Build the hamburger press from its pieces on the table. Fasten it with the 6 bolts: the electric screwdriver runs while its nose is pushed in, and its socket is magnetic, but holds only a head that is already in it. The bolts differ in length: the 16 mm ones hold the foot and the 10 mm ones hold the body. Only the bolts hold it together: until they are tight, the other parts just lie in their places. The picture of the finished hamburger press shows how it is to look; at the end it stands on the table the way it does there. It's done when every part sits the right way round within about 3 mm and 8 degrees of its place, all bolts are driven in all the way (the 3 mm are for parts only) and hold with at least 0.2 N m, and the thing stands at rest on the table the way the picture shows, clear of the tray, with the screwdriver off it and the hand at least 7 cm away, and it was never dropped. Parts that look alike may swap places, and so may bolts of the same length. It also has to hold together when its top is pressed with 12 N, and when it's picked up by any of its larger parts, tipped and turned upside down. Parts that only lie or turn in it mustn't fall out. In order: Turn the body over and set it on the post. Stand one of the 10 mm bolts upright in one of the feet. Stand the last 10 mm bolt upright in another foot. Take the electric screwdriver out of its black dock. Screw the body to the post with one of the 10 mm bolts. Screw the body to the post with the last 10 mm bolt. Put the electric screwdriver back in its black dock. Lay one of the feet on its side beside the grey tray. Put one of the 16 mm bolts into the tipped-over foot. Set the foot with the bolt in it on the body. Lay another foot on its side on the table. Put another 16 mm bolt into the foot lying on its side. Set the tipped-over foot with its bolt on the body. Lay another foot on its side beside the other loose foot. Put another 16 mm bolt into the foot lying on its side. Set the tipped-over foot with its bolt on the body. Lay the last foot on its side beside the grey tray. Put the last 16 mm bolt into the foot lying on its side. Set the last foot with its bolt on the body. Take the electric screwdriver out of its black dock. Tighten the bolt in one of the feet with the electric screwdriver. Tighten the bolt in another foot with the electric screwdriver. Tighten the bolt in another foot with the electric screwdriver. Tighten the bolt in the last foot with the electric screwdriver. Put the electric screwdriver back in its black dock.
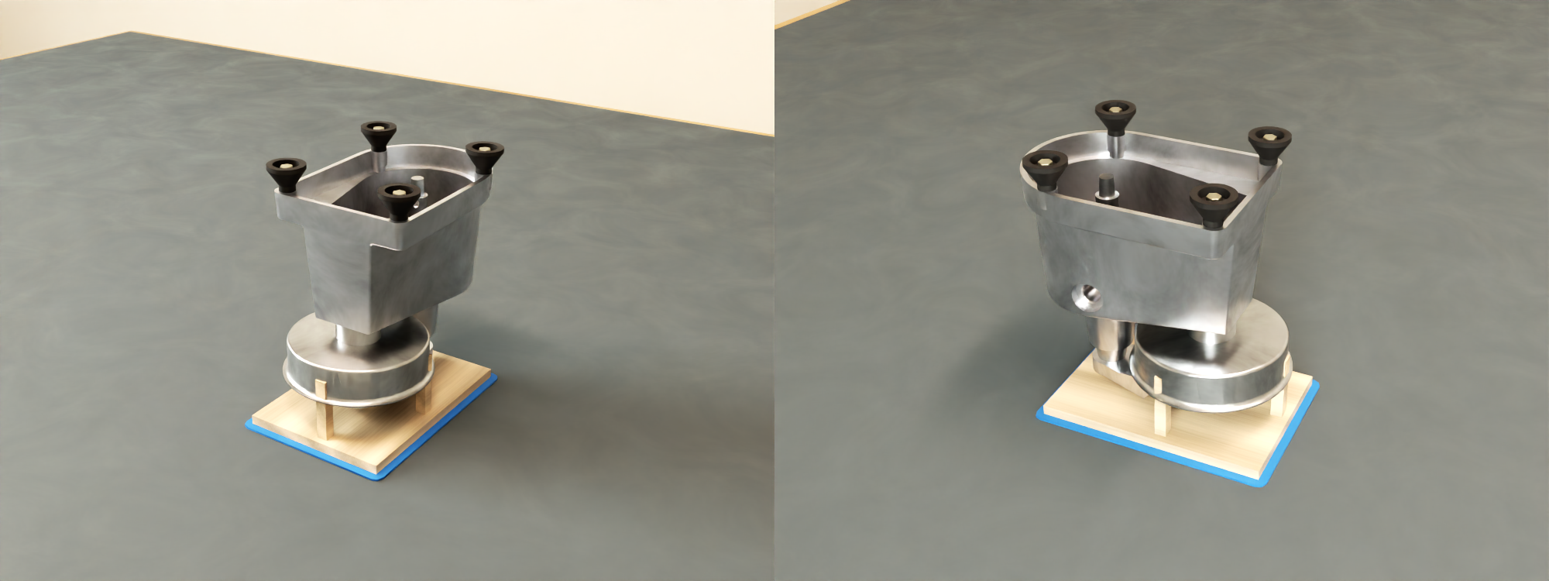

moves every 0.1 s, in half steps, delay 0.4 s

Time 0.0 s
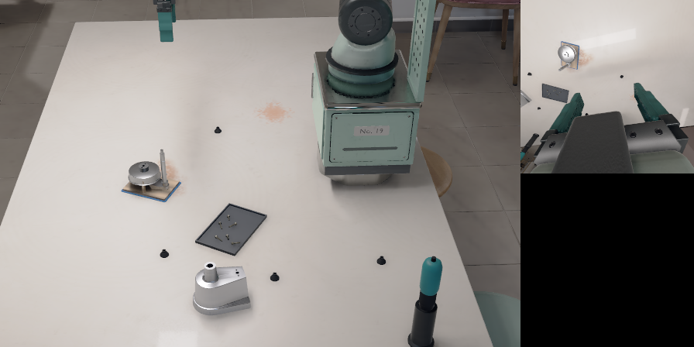C535 R450696672500600500496500600094e520596664

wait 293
R500502494500496500500
R498506482500486500500
R497514462499472501500
R495520441500458503500
R493524428500450503500
R493528422500444503500
R495530422497442503500
R497530418497442503500
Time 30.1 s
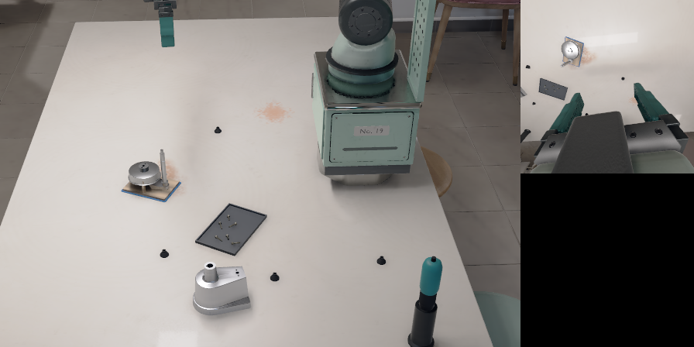C535 R449698666499600500483500599094e519597663

R498528419497444503500
R498528417497442503500
R499526415497442503500
R502528418499444501500
R504528416497444500500
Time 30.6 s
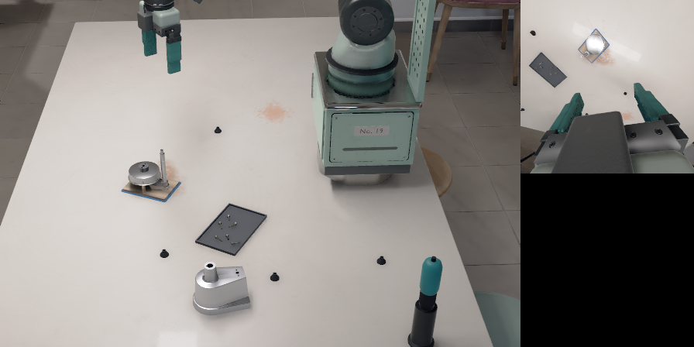C535 R448705646497600498438500578094e515599659

R505528415496442502500
R508528415496442502500
R511528415497444500500
R512528416497444500500
R512528416497444500500
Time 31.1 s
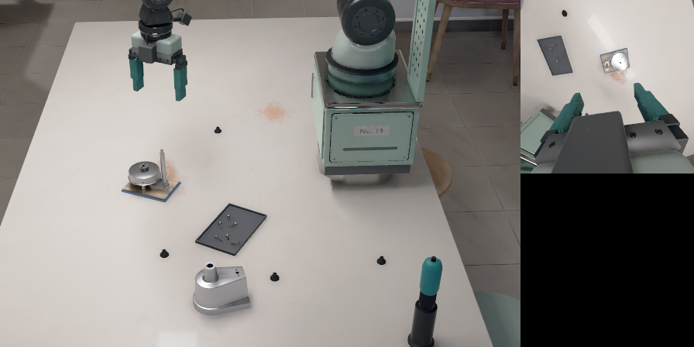C535 R448712625498600494407500537094e509603655

R514528417497444500500
R518530413496442499500
R518528416496444499500
R519526414496444499500
R523526413497442500500
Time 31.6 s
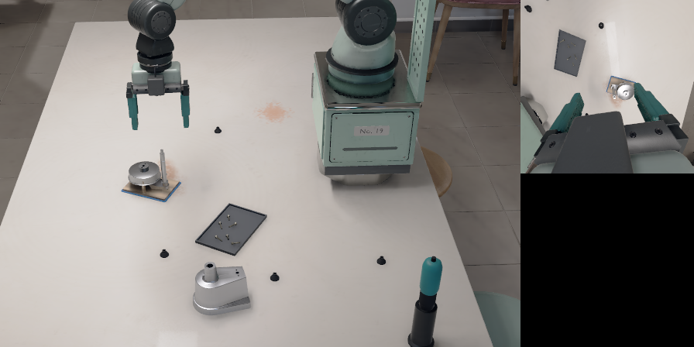C535 R451720603501600492401500487094e501609649

R524526416497442500500
R526528413497442497500
R525530417497444497500
R528530420497444497500
R532530418497444497500
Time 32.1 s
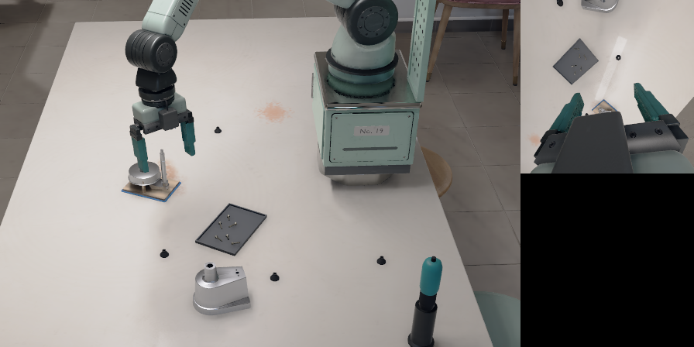C535 R456727581507599491420500440094e493619640

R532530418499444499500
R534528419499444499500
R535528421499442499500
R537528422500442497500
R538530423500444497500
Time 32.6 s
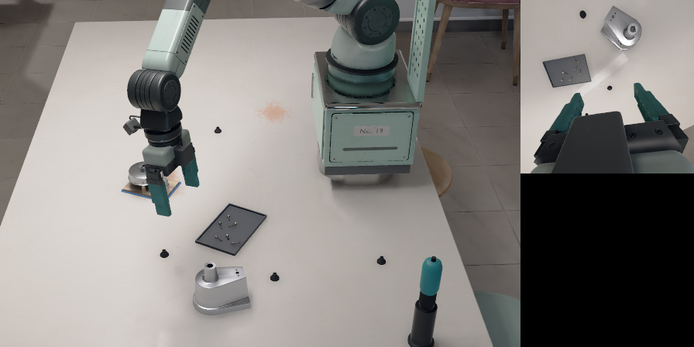C535 R464734559513599494460500408094e487633627

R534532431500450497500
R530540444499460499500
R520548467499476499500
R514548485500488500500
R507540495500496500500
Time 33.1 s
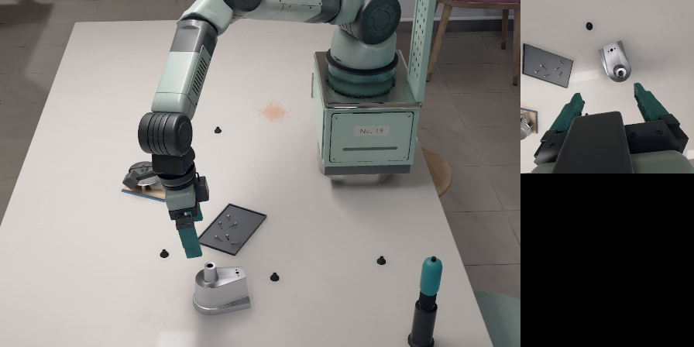C535 R473742539517599502510500400094e488649610

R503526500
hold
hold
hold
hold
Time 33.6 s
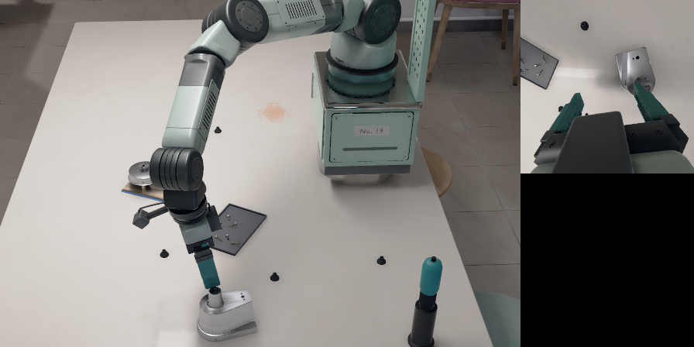C535 R477752533517598505526500403094e491661601

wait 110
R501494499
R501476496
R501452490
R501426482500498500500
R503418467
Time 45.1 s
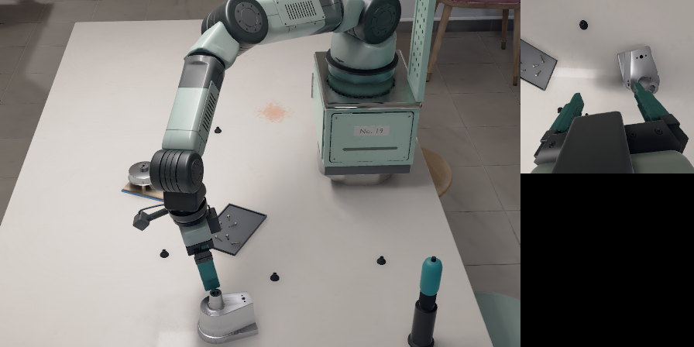C535 R477753533517598504526500403094e491662601

R506436446500496500500
R509474435500494500500
R509524435500494500500
R508560447500496500500
R507578469
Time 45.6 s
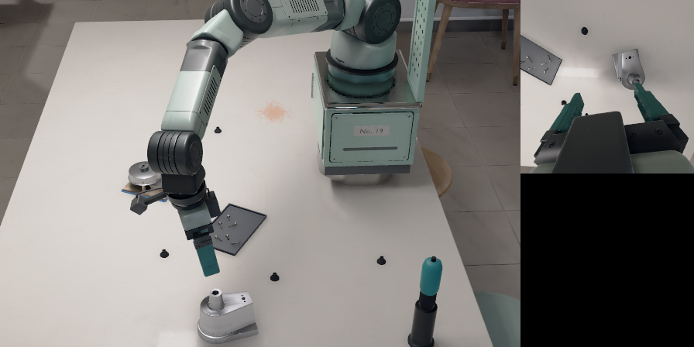C535 R477740529517598504527500404094e493656600

R505570486
R504554496
R504534498
R500516500
hold
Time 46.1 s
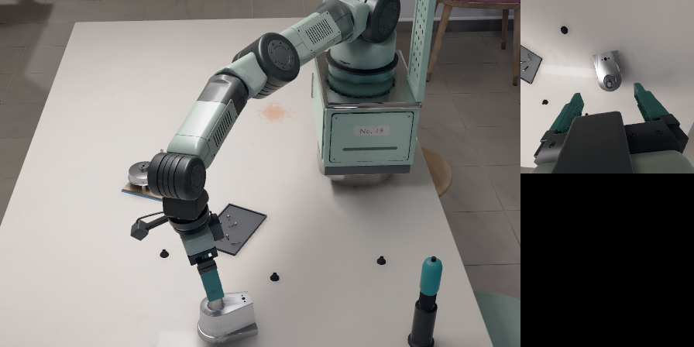C535 R479745516517598505530499405094e506676585

hold
hold
hold
hold
hold
